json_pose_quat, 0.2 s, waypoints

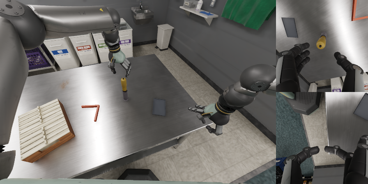R 371 -326 192, 0 0 -100, 95 31 0, 12, tips 0 -16 129, 23 101 131, 0 14 131, -23 103 129. L 673 118 276, 4 -9 -100, 19 98 -8, 69, tips 0 44 145, 23 -42 146, 0 -42 147, -23 -42 147. Base. Camera 134 0 701, 66 1 -75, 2 -100 0
{"right": {"position": [0.371, -0.326, 0.192], "rotation": [0.000, -0.589, -0.808, -0.002], "gripper": 0.012, "thumb": [0.000, -0.016, 0.129], "index": [0.023, 0.101, 0.131], "middle": [0.000, 0.014, 0.131], "ring": [-0.023, 0.103, 0.129]}, "left": {"position": [0.673, 0.118, 0.276], "rotation": [0.022, 0.092, 0.995, -0.042], "gripper": 0.069, "thumb": [0.000, 0.044, 0.145], "index": [0.023, -0.042, 0.146], "middle": [0.000, -0.042, 0.147], "ring": [-0.023, -0.042, 0.147]}, "base": [0.000, 0.000, 0.000]}

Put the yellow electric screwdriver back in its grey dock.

{"done": true}
